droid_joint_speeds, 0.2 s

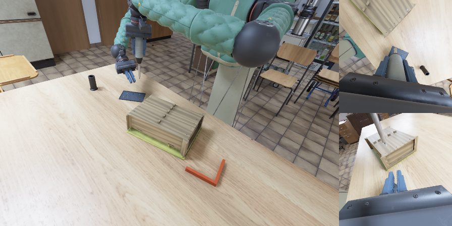R joints 66 54 -90 109 -53 35 -70, 686 -92 136, -2 87 -49, 100 1 -1, 9. L joints 89 29 -86 112 89 -94 -36, 675 -20 321, 1 1 -100, 88 -48 1, 37. Torso joints 722. Base. Camera 1028 724 621, -48 -61 -63, -83 55 9

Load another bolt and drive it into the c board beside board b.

[0.46, 0.03, -0.56, 0.30, -1.25, -0.61, 1.65, 0.91, 0.00, 0.10, 0.01, -0.02, 0.00, 0.00, -0.42, 0.76, -0.001, 0.000, 0.000, 0.00]
